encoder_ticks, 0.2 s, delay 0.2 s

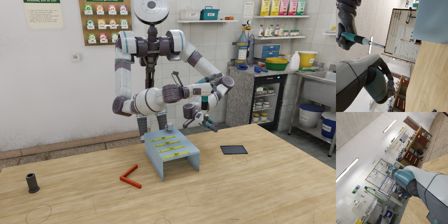R joints 58 12 -29 84 104 -60 30, 717 147 444, -54 84 0, 84 54 1, 0, tips 84 118 98, 32 47 78, 6 48 82. L joints 57 41 -78 108 -41 -83 58, 725 194 158, 65 60 -47, -74 33 -59, 0, tips 24 -50 133, 28 -66 135, 9 -55 81. Torso joints 530. Base. Camera 1755 -470 752, -88 30 -37, 33 94 -1
2705,2181,1718,3006,3229,1370,2391,0,84,118,98,32,47,78,6,48,82,2694,2516,1158,3279,1584,1104,2708,0,24,-50,133,28,-66,135,9,-55,81,530,0,0,2048

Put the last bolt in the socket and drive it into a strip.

2720,2194,1670,3039,3229,1420,2422,0,83,118,98,32,50,73,7,51,74,2744,2577,1082,3313,1517,1258,2621,0,24,-52,132,29,-63,133,9,-56,82,530,0,0,2048
